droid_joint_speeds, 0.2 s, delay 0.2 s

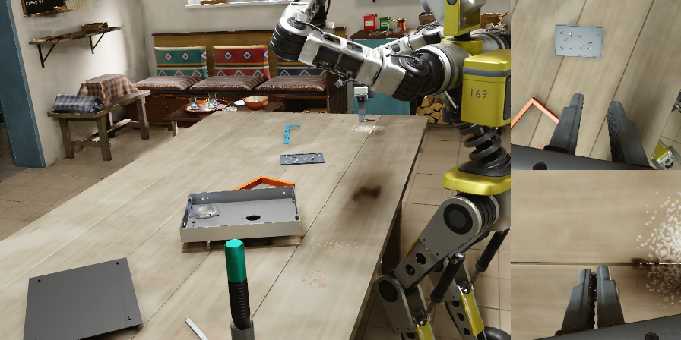R joints 95 24 -122 53 -59 73 -18, 564 -212 75, -11 11 -99, 62 -77 -15, 5. L joints 124 50 -94 108 -67 87 8, 422 160 355, 23 -21 -95, -78 -63 -4, 26. Torso joints 366. Base. Camera -784 1353 647, 74 -57 -34, -63 -77 -7

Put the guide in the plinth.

[0.08, -0.07, 0.13, 0.09, 0.31, 0.14, 0.75, 1.00, 0.00, 0.00, 0.00, 0.00, 0.00, 0.00, 0.00, 0.76, 0.000, 0.000, 0.000, 0.00]
